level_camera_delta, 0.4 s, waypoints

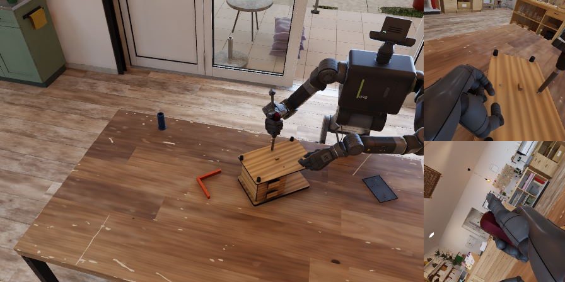R 299 944 1091, 56 -28 -78, -82 -8 -56, 0, tips 67 96 77, 21 34 81, 5 28 68, -11 27 63, -27 38 72. L 386 1096 1046, -52 67 52, 71 0 71, 6, tips 17 -32 106, 18 -62 108, 6 -44 74, -10 -41 65, -21 -39 59. Base. Camera 2065, -1 69 73, 100 1 0

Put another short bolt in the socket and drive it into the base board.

R502501499501500501500t497499503i500499494m500502493r500501495l500500497 L500500500500500500499i500500500m500501499r500500500l500500499 B500500500
